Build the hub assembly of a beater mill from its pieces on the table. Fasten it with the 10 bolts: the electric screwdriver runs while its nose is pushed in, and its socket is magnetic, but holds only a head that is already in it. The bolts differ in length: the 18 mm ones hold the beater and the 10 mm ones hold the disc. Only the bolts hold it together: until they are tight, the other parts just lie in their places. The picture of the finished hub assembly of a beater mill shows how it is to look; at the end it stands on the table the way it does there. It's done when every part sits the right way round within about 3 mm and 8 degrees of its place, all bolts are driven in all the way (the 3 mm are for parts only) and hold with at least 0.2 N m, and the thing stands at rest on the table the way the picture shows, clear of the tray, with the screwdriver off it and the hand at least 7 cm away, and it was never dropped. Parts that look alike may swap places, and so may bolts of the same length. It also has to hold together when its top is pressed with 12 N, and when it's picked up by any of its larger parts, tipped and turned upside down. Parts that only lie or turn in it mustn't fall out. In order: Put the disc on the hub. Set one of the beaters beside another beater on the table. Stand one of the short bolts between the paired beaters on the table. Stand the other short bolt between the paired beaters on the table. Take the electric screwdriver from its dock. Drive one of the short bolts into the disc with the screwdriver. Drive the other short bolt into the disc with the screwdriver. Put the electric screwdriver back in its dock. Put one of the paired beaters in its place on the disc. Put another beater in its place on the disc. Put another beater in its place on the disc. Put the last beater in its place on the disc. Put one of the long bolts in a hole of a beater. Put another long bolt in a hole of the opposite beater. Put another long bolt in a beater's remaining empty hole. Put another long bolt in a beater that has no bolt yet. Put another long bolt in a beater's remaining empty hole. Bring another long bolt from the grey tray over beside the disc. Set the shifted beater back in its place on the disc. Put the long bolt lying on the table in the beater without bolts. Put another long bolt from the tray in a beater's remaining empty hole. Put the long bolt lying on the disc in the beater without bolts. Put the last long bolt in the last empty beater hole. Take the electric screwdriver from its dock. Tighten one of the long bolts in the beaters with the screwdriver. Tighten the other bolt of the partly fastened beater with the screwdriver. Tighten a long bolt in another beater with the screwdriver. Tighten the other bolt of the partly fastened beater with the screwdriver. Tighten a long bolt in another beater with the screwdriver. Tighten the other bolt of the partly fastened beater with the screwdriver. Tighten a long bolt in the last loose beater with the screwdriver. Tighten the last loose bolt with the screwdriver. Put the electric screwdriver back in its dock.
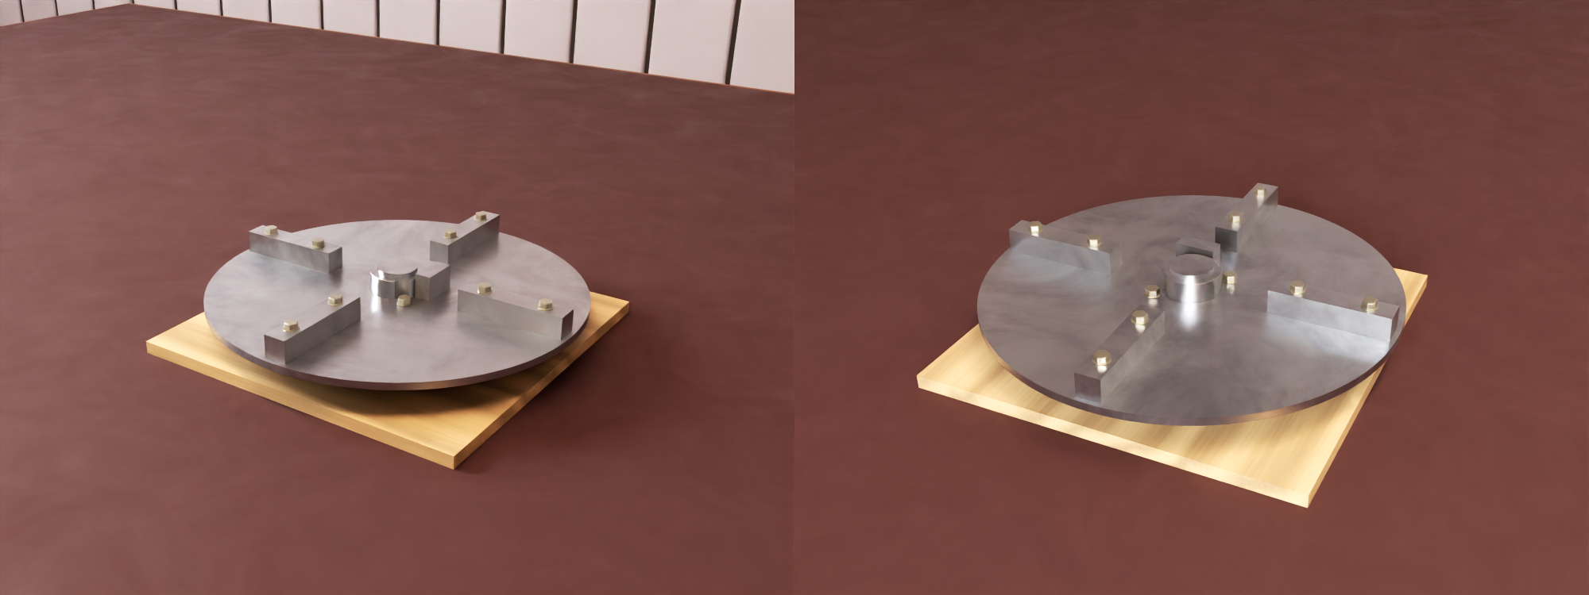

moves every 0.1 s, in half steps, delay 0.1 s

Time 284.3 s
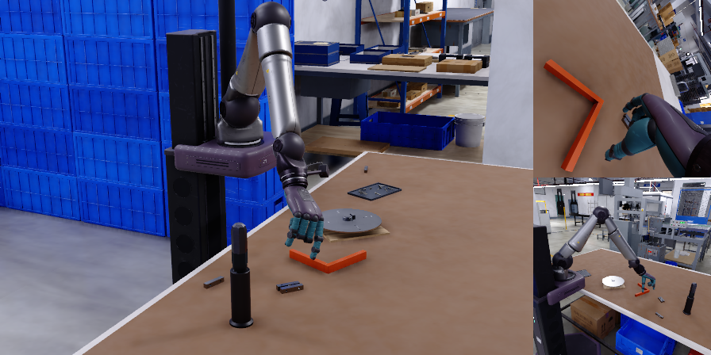C517 R516661625476596486557502418051t515502626i515593625m506543574r490540566l478539560e499539705

R540494615508470497500i500494500
R541494614507470496500i500494500
R543494616507470496500i500494500
R541492614507468496500i500494500
R541492614508468497500i500494500
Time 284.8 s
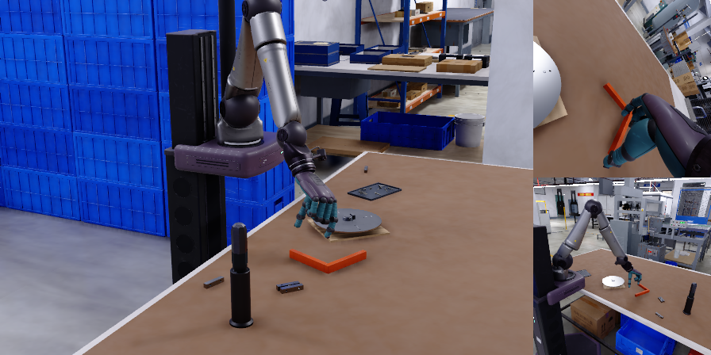C517 R526659650482597485575504434056t515492624i515583625m506543574r490540566l478539560e493531714

R541494614508470497500i500495500
R543496613507470496500i500495500e495484532
R543498613507470496500i500496500
R542500611507468496500i500496500
R544500610508468497500i500496500
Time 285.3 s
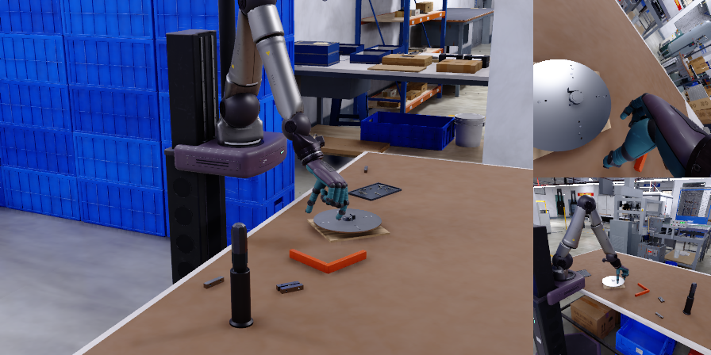C517 R536658675488598486589504454052t515492624i515575625m506543574r490540566l478539560e491526722

R544500610508470497500t500503500i500495500
R543502613508470497500t500513502i501491498m500500499r500500499l501500499
R543502616507470496500t500526502i502481495m500500497r500500497l501500497
R542502611507470496500t501540498i504469488m500500497
R541502610507470496500t502533496i504475490m500500497r500500497l501500497
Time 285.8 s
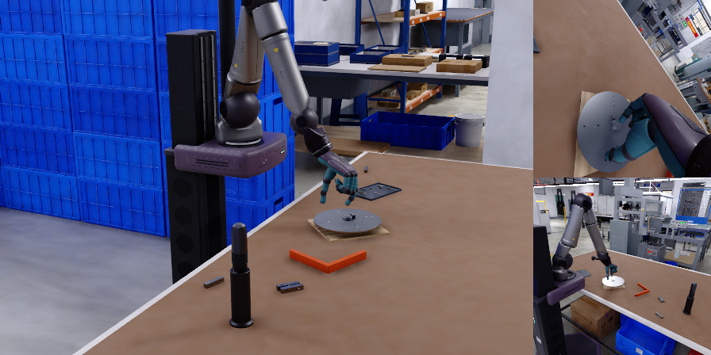C517 R546658700493599489597504477033t515504626i516563623m507543573r490540565l479539559e493524727

R541504610507468496500t503532490i503477488m500500497r500500497l501500497
R540506612507468496500t503528486i503481491m500500497r500500497
R542506611508468497500t503528486m500500497r500500497l500500498
R544506610508470497500t503529485i504482489m500500497r500501497l500500498
R544506610507470496500t504532484i504482487m500500497l500500498
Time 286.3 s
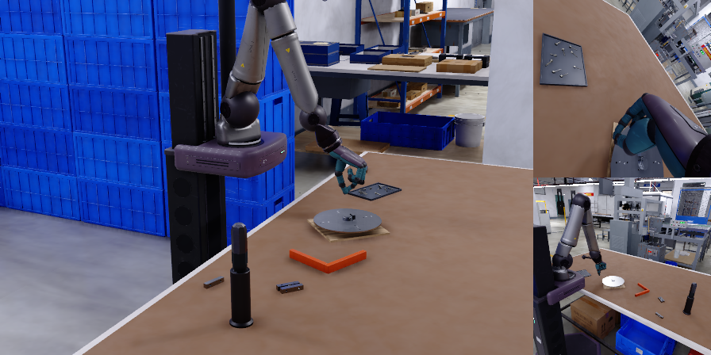C517 R556659725498600492600502501000t516532623i519539617m507543568r490540560l480539554e499525731

R542508611507470496500t504531485i504483488m500500497r500501498l500501498
R541508610507470496500t504529487i504485490m500501498r499501498
R540510605507470496500t503525489i502488492m500501498l500501499
R540512601507470496500t503520492i502493495r500501499l500501499
R537514593507472496500t503516495i501497498m500501499r500501499
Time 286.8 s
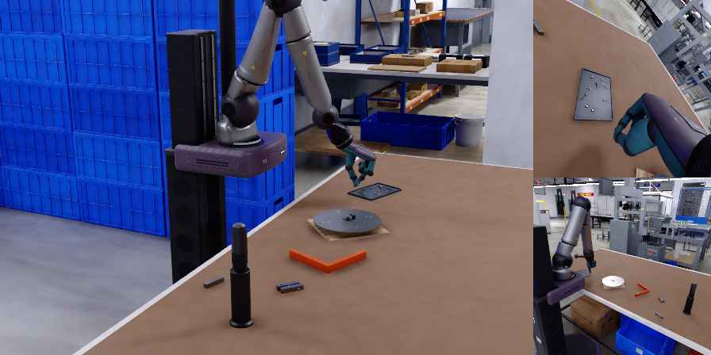C517 R566661750502600497597499524000t515532623i519539618m507544564r490542557l479540552e509527734

R531512580505476497500t502512496i500499500r500501499l500501499
R524512566505480497500i500499500
R518510553503486498500t502511496l500501500
R515512541503490498500t502512496r500501500
R511510531t503514495i501496498
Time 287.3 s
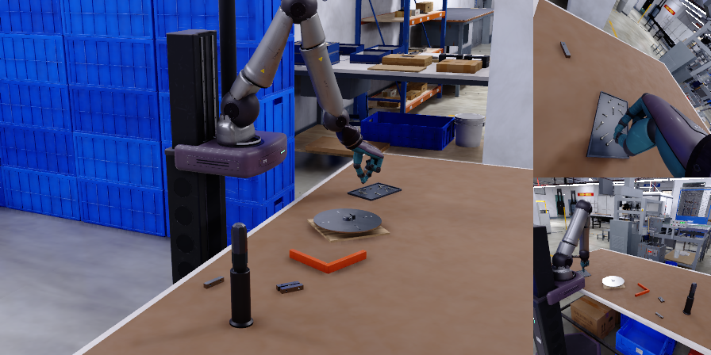C517 R573664767504600501591496541000t514533623i519541619m507545563r490543556l478542551e519532736

R506510520t503516494i501495497
R506508513i501494497
R503508508500500500500t503517494i501494497
Rt503518493i501493496
hold
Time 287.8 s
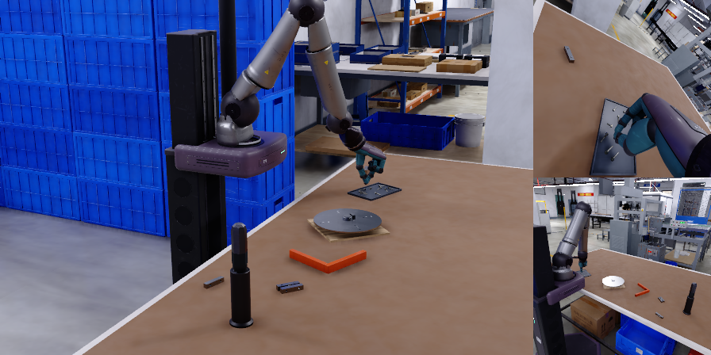C517 R576667772504600502590495543000t514533622i519540619m507545563r490543556l478542551e524534739

Rt503516494i501494497
hold
Ri501495497
Rt503515495i501496498
Rt503514495
Ri501496498
hold
Rt503513495
hold
Rt503514495
Rt503515495
Rt503516494i501495497
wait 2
Rt503517494i501494497
Rt503518493i501493496
Ri501492496
Rt503517494i501493496
hold
Rt504516495i501494497
Rt504514495i501495497
Rt503513495i500496498
Rt503512496i501497499
hold
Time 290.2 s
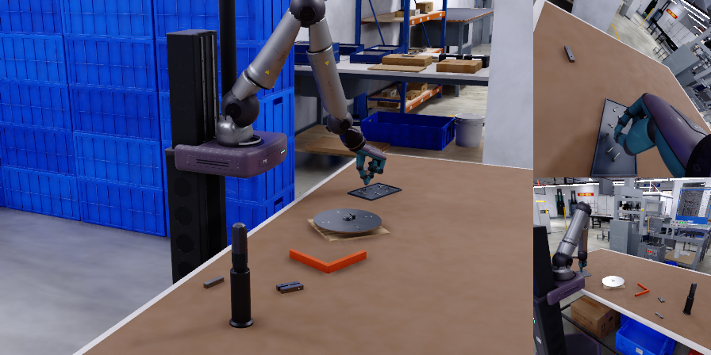C517 R576667772504600501590496543000t514534622i521540619m507545563r490543556l478542551e524534739

Ri498499499
hold
Rt503510496
Rt503512496i500496498
Rt503515494i501493496
Rt504518493i502491495
Ri502491495
Rt505518493i502490495
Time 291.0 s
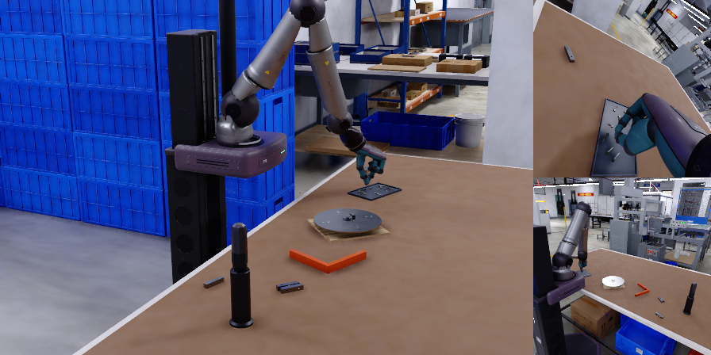C517 R576667772504600501590496543000t513534622i519541619m507545563r490543556l478542551e524534739

Rt505518493i502491495
Rt505517493i502492495
Rt504515494i501494496
Rt504513496i501496498
Rt504512496
Rt504513495i501495497
Rt504513495i501495497
Rt504512496i501496498
Rt504514495i501494497
Rt504516494i501492496
hold
Rt504515495i501493496
Rt505514495i501494497
Rt505513495i501495497
Rt505512496i501496498
Rt504511496i500497498
hold
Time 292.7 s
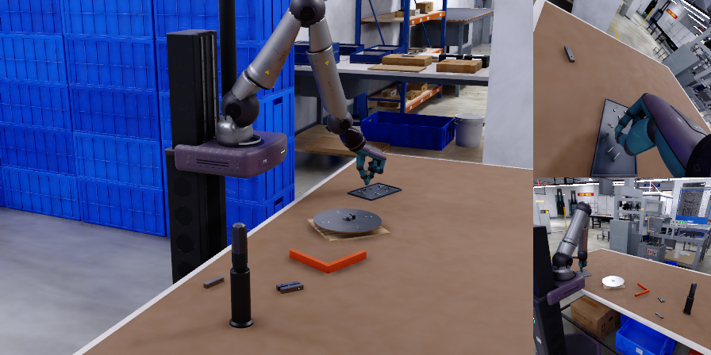C517 R576667772504600501590496543000t512534622i519541619m507545563r490543556l478542551e524534739

Rt504510497i501497499
Rt504511496i501496498
Rt504514495i501494496
Rt504513496i500495497
hold
Rt504509497i501491498m500500498r499501498l500500499
Rt503501500i499498502m500501497l500501498
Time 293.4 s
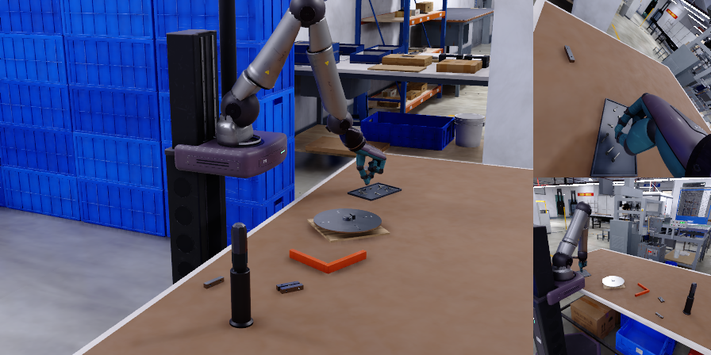C517 R576667772504600501590496543000t512535622i519541619m507545563r490543556l478542551e524534739

Rt503492502i498506505r500501498
Ri498510504m500499503r500499502l501499502
Rt503499501m500498507r500498505l501498504
Rm500498508r500498506l501498505
R498500501m500499506r500498505l501498504
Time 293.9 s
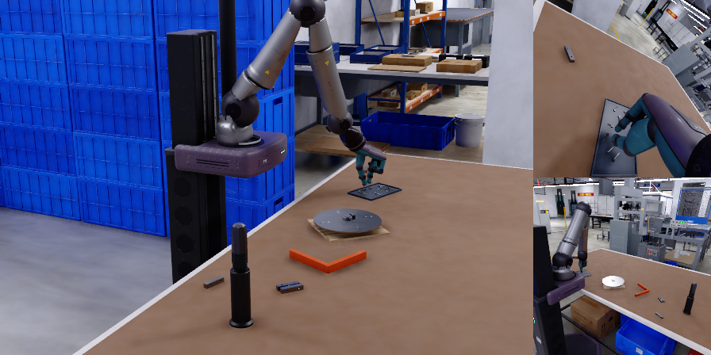C517 R576667772504600501590496543001t515528624i518545623m507544565r490542558l478541552e524534739

R498504511m500500504l501499503
R496510519500502500500r500499502l500499502
R495514522r500500502
R495514518m500500501l500500501
R498514508
